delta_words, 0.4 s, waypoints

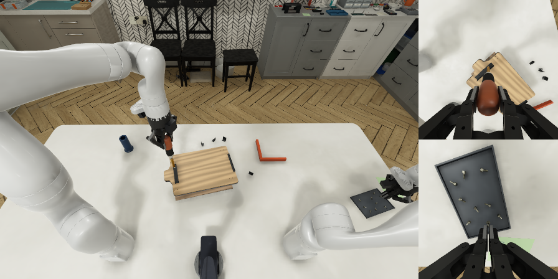R 762 775 331, 0 100 0, -1 0 100, 2. L -159 542 440, 1 100 0, 51 0 86, 34. Camera 1581, 0 77 63, 100 0 0

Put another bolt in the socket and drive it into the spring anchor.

R close 2 L left 2 up 25 near 1 tipaway 0 close 34
